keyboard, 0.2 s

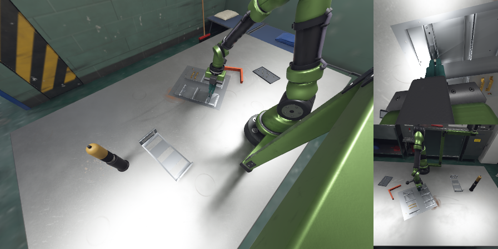R 142 504 538, -1 100 -2, -93 0 37, 5. Camera 531, 0 85 52, 100 0 0

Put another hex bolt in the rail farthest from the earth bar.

> z11
